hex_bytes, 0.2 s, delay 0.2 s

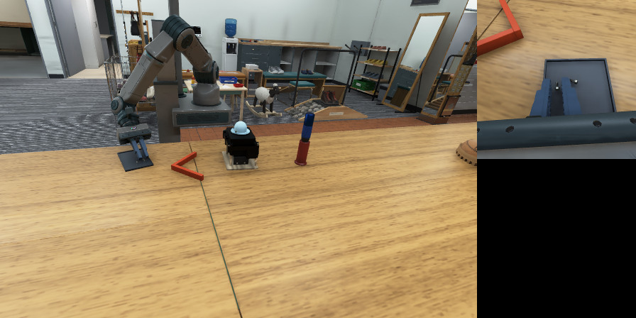R -328 438 809, 49 60 -63, -79 0 -61, 13. Base. Camera 458, 3 47 88, 100 -6 0

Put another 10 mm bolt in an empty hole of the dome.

80B8027F7800800800E12800800800
